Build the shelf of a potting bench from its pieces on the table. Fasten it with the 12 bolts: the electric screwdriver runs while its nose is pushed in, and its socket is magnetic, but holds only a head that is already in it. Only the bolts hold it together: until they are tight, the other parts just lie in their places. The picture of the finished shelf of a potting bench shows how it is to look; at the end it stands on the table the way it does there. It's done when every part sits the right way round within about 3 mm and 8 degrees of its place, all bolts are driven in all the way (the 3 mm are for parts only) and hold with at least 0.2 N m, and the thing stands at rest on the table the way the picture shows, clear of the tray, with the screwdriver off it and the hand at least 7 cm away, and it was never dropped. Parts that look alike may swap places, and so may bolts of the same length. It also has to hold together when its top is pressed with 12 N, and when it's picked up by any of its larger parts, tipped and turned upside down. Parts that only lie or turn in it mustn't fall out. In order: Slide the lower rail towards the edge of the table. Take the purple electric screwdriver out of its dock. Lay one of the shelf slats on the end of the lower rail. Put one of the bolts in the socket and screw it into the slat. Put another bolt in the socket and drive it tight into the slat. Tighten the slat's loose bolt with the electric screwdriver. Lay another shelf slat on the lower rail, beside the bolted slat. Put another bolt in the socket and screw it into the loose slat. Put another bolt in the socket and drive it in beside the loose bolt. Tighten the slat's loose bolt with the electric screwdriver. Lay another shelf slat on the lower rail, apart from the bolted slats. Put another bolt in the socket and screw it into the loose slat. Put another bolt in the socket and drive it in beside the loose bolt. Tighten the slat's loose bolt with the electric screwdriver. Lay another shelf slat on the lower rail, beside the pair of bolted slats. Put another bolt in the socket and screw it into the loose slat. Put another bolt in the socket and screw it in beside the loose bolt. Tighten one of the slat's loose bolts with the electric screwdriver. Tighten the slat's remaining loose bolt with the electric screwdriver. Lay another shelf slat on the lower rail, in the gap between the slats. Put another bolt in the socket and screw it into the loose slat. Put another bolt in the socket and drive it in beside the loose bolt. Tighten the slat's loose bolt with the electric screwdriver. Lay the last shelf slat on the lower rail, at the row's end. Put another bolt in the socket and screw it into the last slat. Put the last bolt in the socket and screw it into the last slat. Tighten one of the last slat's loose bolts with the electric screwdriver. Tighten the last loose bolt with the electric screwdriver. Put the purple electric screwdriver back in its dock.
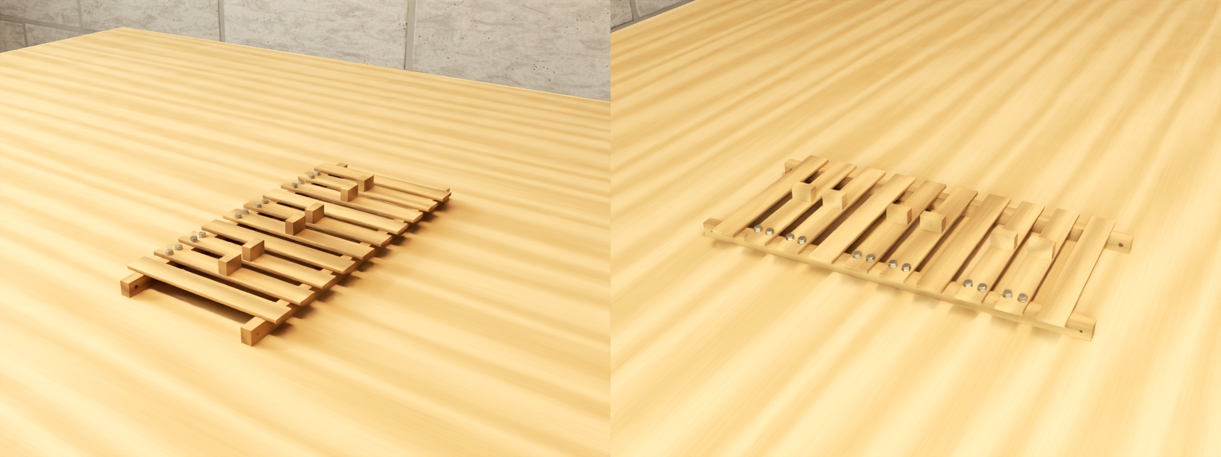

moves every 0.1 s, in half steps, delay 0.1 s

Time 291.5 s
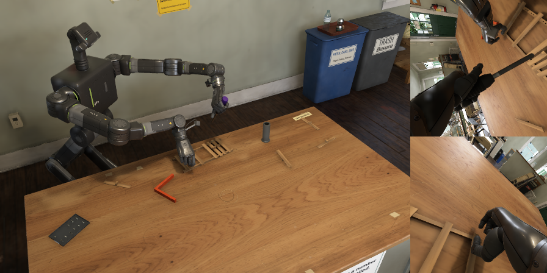C537 R460795592501600500538500407010t517529606i518564608m506544574r490540566l478539559e390727577 L511738614564569467563478575000t563403579i521466582m505472568r489473564l471455575e444711701

B463457446
B468463453
B475470463
B485480476
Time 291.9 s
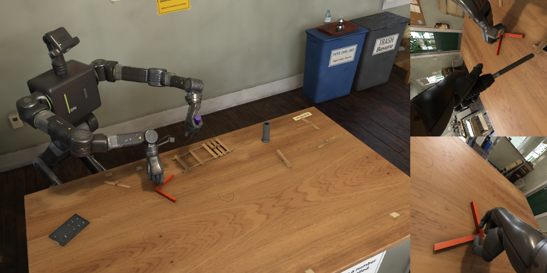C537 R427795564501600500523500403010t517529606i518564608m506544574r490540566l478539559e354727560 L480738579558569458573478565000t563403579i521466582m505472568r489473564l471455575e426711673

B494491489
hold
hold
hold
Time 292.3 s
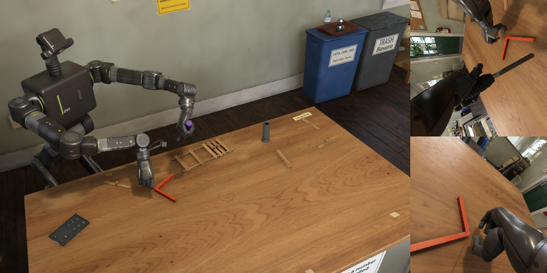C537 R421795560500600500521500402010t517529606i518564608m506544574r490540566l478539559e344727556 L475739572557570456575478563000t563403579i521466582m505472568r489473564l471455575e421711665

L489490502500500500500
L488490500
hold
hold
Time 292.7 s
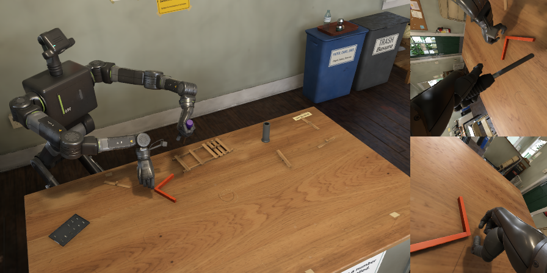C537 R421795560501600500520500402010t517529606i518564608m506544574r490540566l478539559e344727556 L475738573557569456575479563000t563403579i521466582m505472568r489473564l471455575e421711666

hold
hold
hold
hold
hold
